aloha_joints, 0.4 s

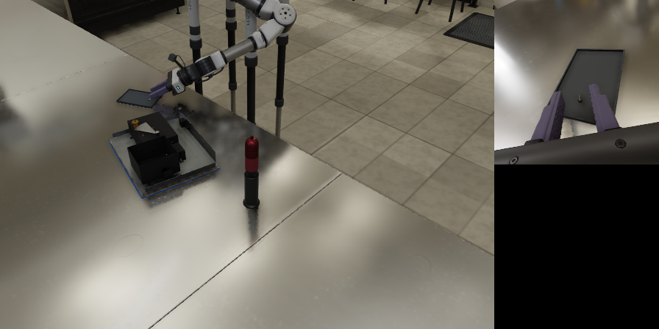R joints -116 70 130 130 76 22 64, 575 26 36, 61 -67 -43, -74 -67 -1, 32. Torso joints 668. Base. Camera 1518 1125 856, -63 -44 -64, -58 82 0
[-2.017, 1.216, 2.273, 2.265, 1.318, 0.391, 1.125, 0.29, 0.668, 0.000, 0.000, 0.000]

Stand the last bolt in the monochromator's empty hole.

[-2.029, 1.203, 2.278, 2.261, 1.306, 0.402, 1.150, 0.29, 0.668, 0.000, 0.000, 0.000]
